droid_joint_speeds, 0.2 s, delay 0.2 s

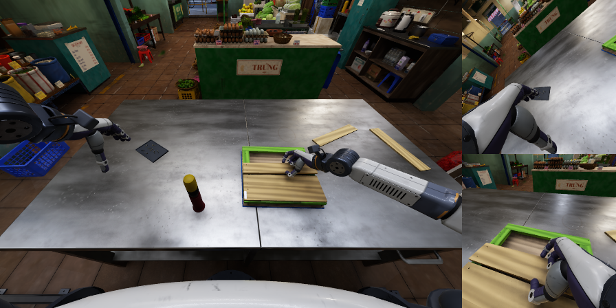R joints 46 68 -67 108 69 -32 54, 532 -230 53, -4 58 -81, 100 -3 -7, 32, tips 15 15 110, 15 79 112, 6 45 63, -11 43 56, -22 42 51. L joints 74 87 -55 134 75 -79 48, 429 330 266, 0 0 -100, -100 0 0, 96, tips 15 12 123, 21 -106 124, 4 -106 125, -13 -107 122, -28 -104 102. Torso joints 639. Base. Head 0 48. Camera 129 0 589, 67 0 -74, 0 -100 0

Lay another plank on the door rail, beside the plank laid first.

[-0.01, -0.02, -0.01, -0.01, -0.07, -0.02, 0.03, 0.83, 0.000, 0.000, 0.000, 0.000, 0.000, 0.000, 0.000, 0.000, 0.000, 0.000, 0.000, 0.000, 0.000, 0.000, 0.000, 0.00, 0.00, 0.00, 0.00, 0.00, 0.00, 0.00, 0.00, 0.000, 0.000, 0.000, 0.000, 0.000, 0.000, 0.000, 0.000, 0.000, 0.000, 0.000, 0.000, 0.000, 0.000, 0.000, 0.000, 0.000, 0.000, 0.00, 0.00, 0.00]
